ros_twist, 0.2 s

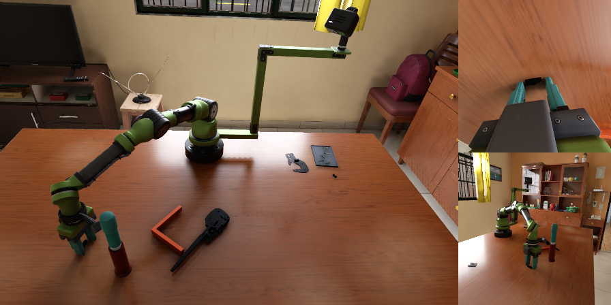R 483 -350 13, 0 0 -100, -95 31 0, 44. Camera 1037 26 797, -79 7 -61, 4 100 5

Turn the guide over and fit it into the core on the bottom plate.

twist: {linear: {x: 0.000, y: 0.000, z: 0.000}, angular: {x: 0.00, y: 0.00, z: 0.00}}
gripper: {position: 0.004}
